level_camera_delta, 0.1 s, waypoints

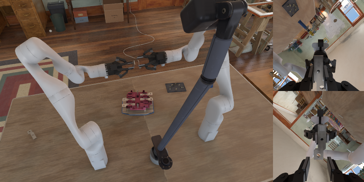R 21 624 861, -96 0 -26, 19 71 -68, 37. L -49 662 869, 97 0 25, -18 -71 69, 19. Camera 989, -1 71 70, 100 1 0

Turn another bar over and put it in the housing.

R481500496500501500500 L500500500499501500495
